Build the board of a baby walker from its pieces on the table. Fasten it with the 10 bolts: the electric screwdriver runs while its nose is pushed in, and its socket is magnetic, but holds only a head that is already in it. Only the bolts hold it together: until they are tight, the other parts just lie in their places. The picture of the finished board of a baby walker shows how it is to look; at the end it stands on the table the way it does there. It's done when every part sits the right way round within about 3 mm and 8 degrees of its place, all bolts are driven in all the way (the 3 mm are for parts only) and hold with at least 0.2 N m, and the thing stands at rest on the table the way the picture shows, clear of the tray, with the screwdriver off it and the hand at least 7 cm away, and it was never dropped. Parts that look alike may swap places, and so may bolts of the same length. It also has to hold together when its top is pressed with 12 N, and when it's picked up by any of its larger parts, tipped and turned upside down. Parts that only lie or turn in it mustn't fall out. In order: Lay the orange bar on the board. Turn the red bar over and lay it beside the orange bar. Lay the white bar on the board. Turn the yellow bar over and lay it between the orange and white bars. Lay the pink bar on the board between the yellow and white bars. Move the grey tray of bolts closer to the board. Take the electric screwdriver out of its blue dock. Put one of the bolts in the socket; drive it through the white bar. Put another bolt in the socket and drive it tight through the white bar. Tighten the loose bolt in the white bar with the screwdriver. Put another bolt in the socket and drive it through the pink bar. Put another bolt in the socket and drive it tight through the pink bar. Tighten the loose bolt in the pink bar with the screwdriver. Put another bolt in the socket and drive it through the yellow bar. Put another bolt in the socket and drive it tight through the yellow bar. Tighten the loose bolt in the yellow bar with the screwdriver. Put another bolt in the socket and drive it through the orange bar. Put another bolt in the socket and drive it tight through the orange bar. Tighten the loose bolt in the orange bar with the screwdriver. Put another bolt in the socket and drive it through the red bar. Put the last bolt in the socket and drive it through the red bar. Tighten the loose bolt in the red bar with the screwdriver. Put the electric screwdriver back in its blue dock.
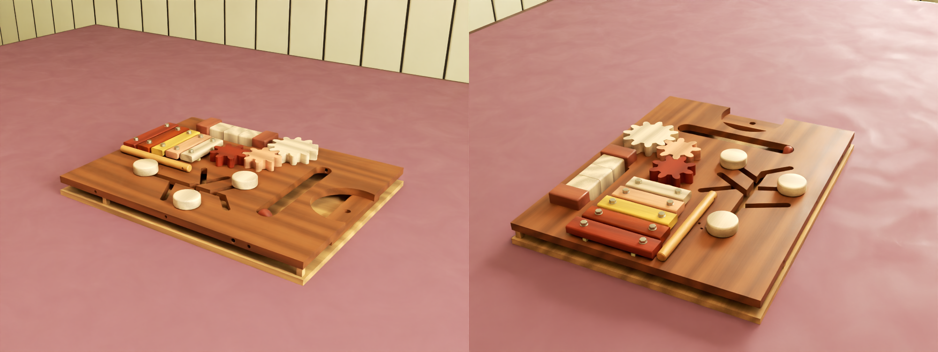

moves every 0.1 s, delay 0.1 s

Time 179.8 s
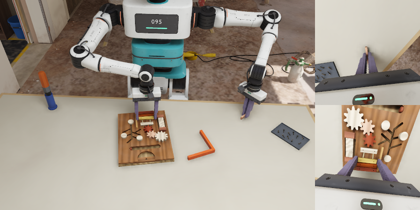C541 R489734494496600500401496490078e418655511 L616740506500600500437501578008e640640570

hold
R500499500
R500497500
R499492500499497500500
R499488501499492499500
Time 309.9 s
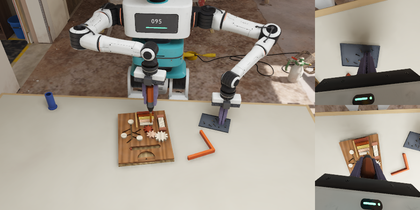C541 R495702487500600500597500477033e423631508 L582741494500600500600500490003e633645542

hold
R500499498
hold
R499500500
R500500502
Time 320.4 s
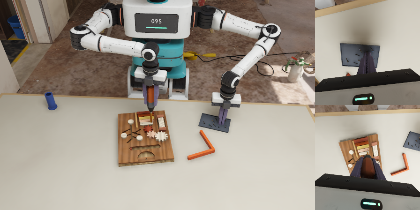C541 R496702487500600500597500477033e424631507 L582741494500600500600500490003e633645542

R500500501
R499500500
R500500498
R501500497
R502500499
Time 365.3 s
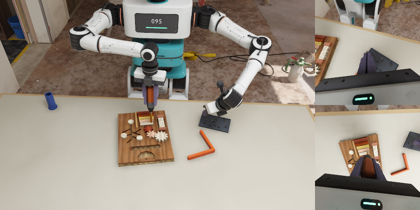C541 R495703487500600500597500477033e423632508 L557727498466574558587500550003e615652520

R500503499 L462495501522477516500
L462494499520477518500
L462493497518477520500
L462493495517477521500
L467493494515479520500
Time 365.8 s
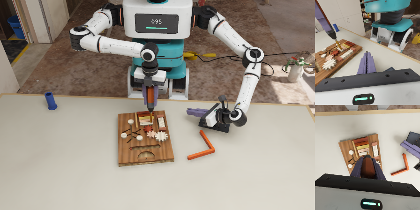C541 R495703487501600500597500477033e423633508 L536723497423531555558500581003e611667522

R500503500 L473494494511482518500
L482496496507487513500
L489498497504492508500
R500503499 L495498498
hold
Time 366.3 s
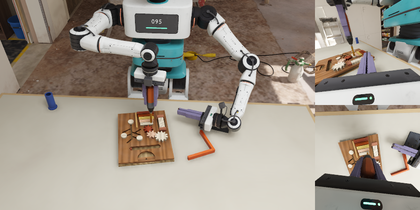C541 R495703487501600500597499477033e423633508 L527721495409507540540499592003e611675527

L500500500500500500500
hold
hold
hold
hold
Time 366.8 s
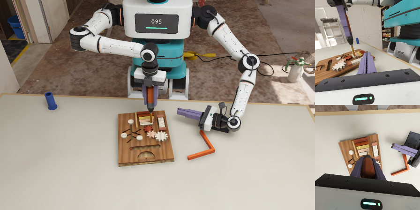C541 R495703487501600500597499477033e423633508 L527721495408507540540499592003e611675527

hold
hold
hold
hold
hold
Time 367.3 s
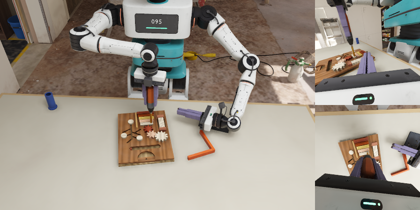C541 R495703487501600500597499477033e423633508 L527721495409507540540499592003e611675527

hold
hold
hold
R500501500
R500499500
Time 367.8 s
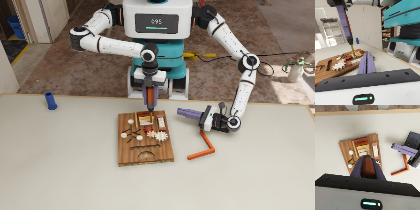C541 R495703487501600500597499477033e423633508 L527721495409507540540499592003e611675527

R501498499
hold
R500498500
hold
hold
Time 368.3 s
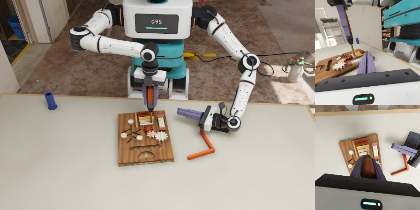C541 R495703487501600500597499477033e423633508 L527721495409507540540499592003e611675527

hold
hold
hold
hold
hold
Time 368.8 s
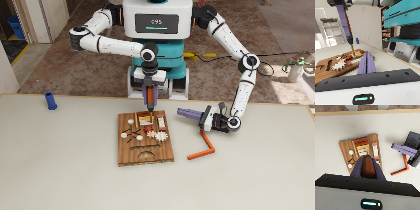C541 R495703487501600500597499477033e423633508 L527721495409507540540499592003e611675527

hold
hold
hold
hold
hold
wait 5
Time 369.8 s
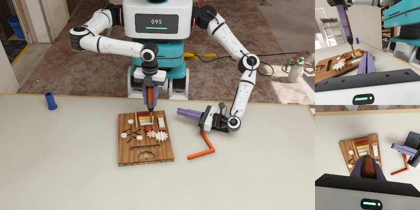C541 R495703487501600500597499477033e423633508 L527721495409507540540499592003e611675527

hold
hold
hold
hold
hold
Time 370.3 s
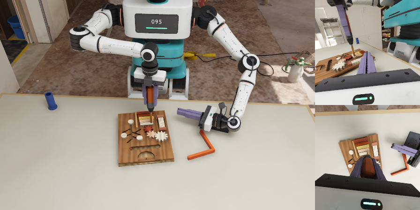C541 R495703487501600500597499477033e423633508 L527721495409507540540499592003e611675527

hold
hold
hold
hold
hold
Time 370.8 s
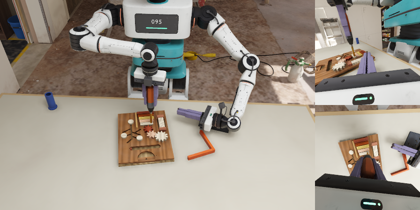C541 R495703487501600500597499477033e423633508 L527721495409507540540499592003e611675527

hold
hold
hold
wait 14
R500499500
R500500499500499500500
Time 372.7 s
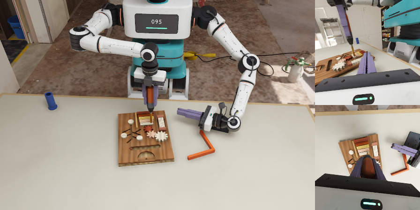C541 R495703487501600500597499477033e423633508 L527721495409507540540499592003e611675527

hold
R500500500499498500500
R500499500499497500500e500496500
R500498500
R500497500500498500500
